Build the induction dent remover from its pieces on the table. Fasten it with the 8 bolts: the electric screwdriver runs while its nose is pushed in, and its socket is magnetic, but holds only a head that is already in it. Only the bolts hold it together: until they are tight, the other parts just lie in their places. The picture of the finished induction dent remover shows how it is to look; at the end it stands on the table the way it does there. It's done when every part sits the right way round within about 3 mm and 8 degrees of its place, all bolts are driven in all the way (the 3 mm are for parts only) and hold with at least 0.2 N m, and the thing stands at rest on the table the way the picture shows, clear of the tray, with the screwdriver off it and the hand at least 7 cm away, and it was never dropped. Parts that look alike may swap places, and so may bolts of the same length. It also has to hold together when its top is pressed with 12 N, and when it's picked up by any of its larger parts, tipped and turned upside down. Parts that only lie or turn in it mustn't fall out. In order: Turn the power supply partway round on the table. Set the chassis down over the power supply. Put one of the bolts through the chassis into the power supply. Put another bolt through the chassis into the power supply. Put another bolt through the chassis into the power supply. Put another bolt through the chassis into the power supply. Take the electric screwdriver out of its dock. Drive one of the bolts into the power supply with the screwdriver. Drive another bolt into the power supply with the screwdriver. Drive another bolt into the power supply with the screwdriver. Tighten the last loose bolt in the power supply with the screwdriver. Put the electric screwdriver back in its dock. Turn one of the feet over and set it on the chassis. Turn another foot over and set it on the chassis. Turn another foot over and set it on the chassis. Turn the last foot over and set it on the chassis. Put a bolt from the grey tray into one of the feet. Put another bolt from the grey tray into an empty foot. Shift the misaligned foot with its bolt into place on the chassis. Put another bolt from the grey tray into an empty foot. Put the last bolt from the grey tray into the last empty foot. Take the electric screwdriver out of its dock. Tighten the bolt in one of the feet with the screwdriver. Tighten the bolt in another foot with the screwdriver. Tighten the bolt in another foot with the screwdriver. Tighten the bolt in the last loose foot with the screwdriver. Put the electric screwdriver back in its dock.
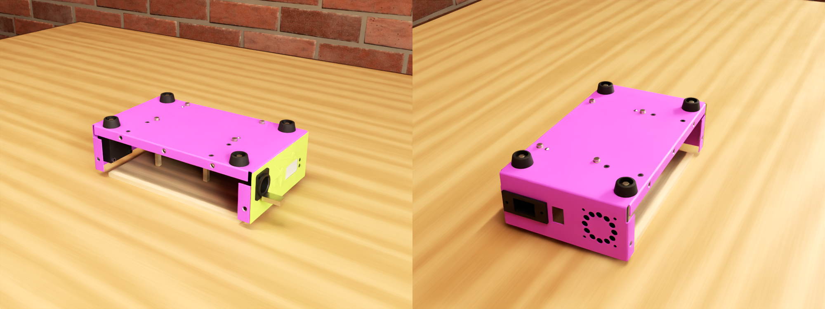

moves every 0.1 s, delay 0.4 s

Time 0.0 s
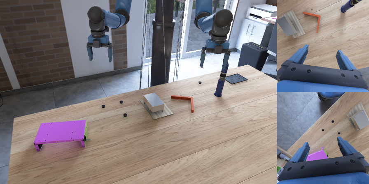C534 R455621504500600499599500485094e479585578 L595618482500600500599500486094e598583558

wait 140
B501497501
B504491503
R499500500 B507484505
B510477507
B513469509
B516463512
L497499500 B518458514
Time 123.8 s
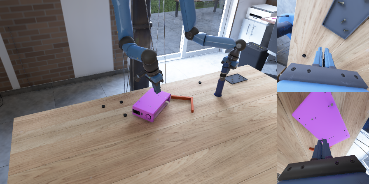C534 R530663490524596513447501585006e487618556 L653682569478598497559511420009e598619611

R490511494499500501500 L516508506499515495500
R495511497499500501500 L508507503499508496500
R498508499 L502506501499504498500
R500505500 L499505501
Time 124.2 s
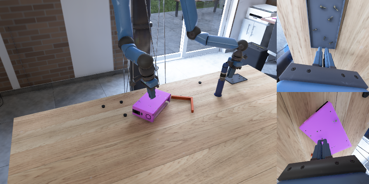C534 R524666485519598511446501584006e487617553 L666686575491600499525502403009e600619611

R500502500
hold
hold
hold
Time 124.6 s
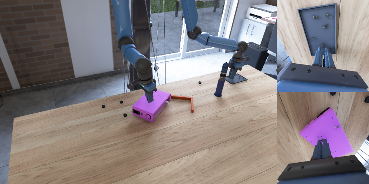C534 R522671483518598510446501584006e486617553 L669689576495600499513500401009e601618611

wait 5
R500501500
R500503500
R501505499
R501506499
R501505499
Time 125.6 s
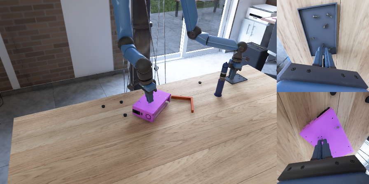C534 R522671483518598510446501584006e486617553 L669689576495600499513500401009e601618611

R500504500
R500503500
hold
hold
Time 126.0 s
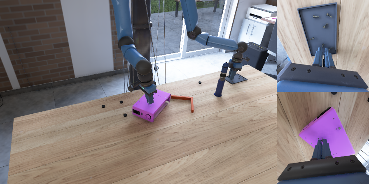C534 R522674483518598510446501584006e486617552 L669689576495600499513500401009e601618611

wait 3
R500500500
R500502499500500500514
R500502499500500500510
hold
hold
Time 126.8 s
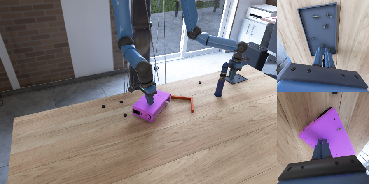C534 R522674483518598510446501584006e486617552 L669689576495600499513500401009e601618611

hold
hold
hold
hold
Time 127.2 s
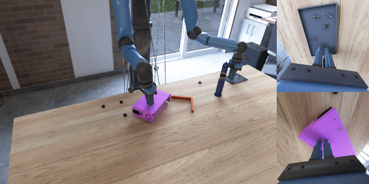C534 R522675482518598510446501584016e487617552 L669689576495600499513500401009e601618611

hold
hold
hold
hold
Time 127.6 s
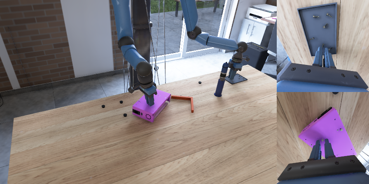C534 R522675482518598510446501584016e487617552 L669689576495600499513500401009e601618611

hold
hold
hold
hold
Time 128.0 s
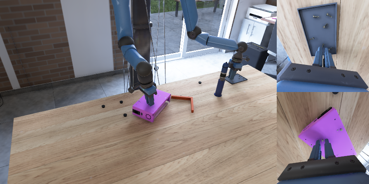C534 R522675482518598510446501584016e487617552 L669689576495600499513500401009e601618611

hold
hold
hold
hold
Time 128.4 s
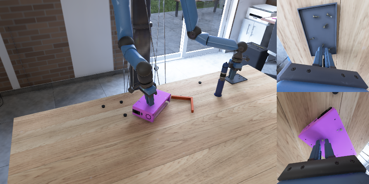C534 R522675482518598510446501584016e487617552 L669689576495600499513500401009e601618611

hold
hold
hold
hold
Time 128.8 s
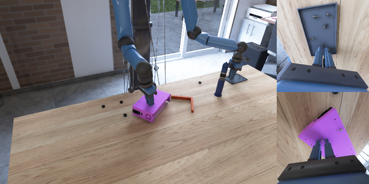C534 R522675482518598510446501584016e487617552 L669689576495600499513500401009e601618611

hold
hold
hold
hold
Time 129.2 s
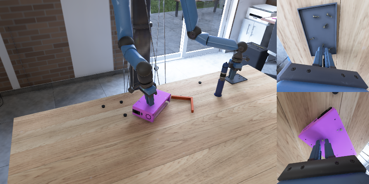C534 R522675482518598510446501584016e487617552 L669689576495600499513500401009e601618611

hold
hold
hold
hold
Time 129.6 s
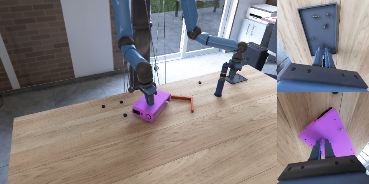C534 R522675482518598510446501584016e487617552 L669689576495600499513500401009e601618611

hold
hold
hold
hold
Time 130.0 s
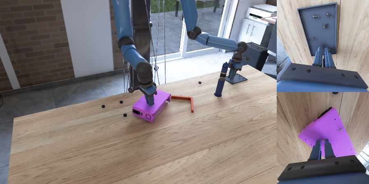C534 R522675482518598510446501584016e487617552 L669689576495600499513500401009e601618611

hold
hold
hold
hold
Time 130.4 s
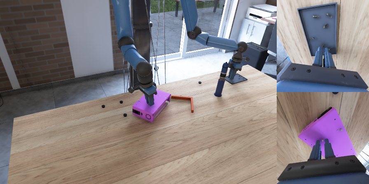C534 R522675482518598510446501584016e487617552 L669689576495600499513500401009e601618611

hold
hold
hold
hold
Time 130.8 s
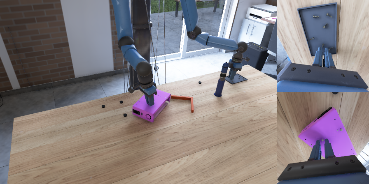C534 R522675482518598510446501584016e487617552 L669689576495600499513500401009e601618611

hold
hold
hold
hold
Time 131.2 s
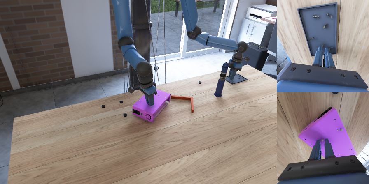C534 R522675482518598510446501584016e487617552 L669689576495600499513500401009e601618611

hold
hold
hold
hold
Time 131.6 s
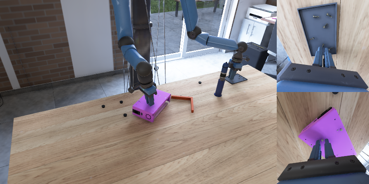C534 R522675482518598510446501584016e487617552 L669689576495600499513500401009e601618611

hold
hold
L500501500
L500503500
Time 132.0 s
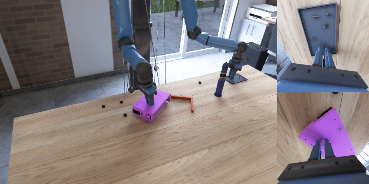C534 R522675482518598510446501584016e487617552 L669689576495600499513500401009e601618611

L499505501
L499507502
L499506502
L499503501
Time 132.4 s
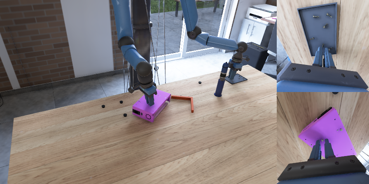C534 R522675482518598510446501584016e487617552 L669689576495600499513500401009e601618611

L499502500
L500501500
hold
hold
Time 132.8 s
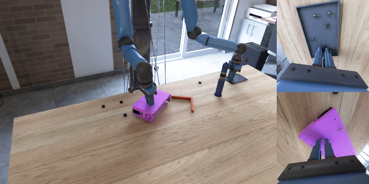C534 R522675482518598510446501584016e487617552 L669692577495600499513500401009e601618611

L500500500500500500497
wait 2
L500500500500500500507
L500500500500500500497
hold
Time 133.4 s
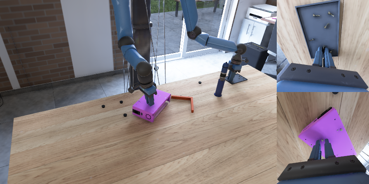C534 R522675482518598510446501584016e487617552 L669692577495600499513500401009e601618611

L500500500500500500497
hold
hold
hold
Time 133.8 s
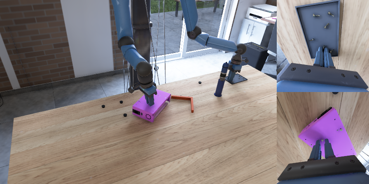C534 R522675482518598510446501584016e487617552 L669692577495600499513500401006e601618611

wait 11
R500498500 L499498500
R500496501 L499496500
R500494502 L499494500500499500500
R502492503 L496491499501496501500
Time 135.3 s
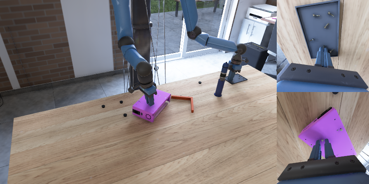C534 R522675482518598510446501584016e487617552 L669692577495600499513500401002e601618611

R507490506501500499500 L488491495502490502500
R512488509501501498500 L481492490503482503500
R516488513502501497500 L473493486505474506500
R520488516502501497503 L468494482506469507500
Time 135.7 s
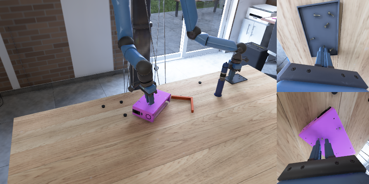C534 R522673483518598510446501584016e486617552 L668690577495600499515500401002e601619611

R520487515502501497500 L467495479506467508500
R519488516502501496500 L468494478505466509500
R519489516502501496495 L468493479505466510500
R519489517502501496500 L468491481505466510500
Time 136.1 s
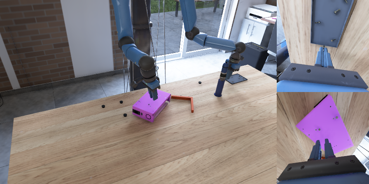C534 R529667489522597512447501585016e487618555 L656687570487599503550509414002e597619610

R519487516502501496500 L468489483505466509500
R520486517503501496500 L467488484505466509500
R520486517503501497500 L465486486506466509500
R521485518502501497500 L463483488508466509500
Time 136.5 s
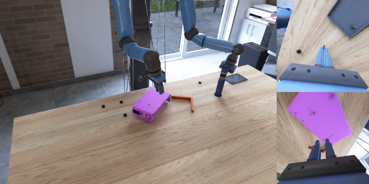C534 R538662496527595514449502586014e488619559 L642684560473596499584524452002e595620609

R521485520502501496500 L462482489509466509500
R520487520502501495500 L461481490510467509500
R519486519502500496500 L461480489511468511500
R518486518503500496500 L462479488512469513500
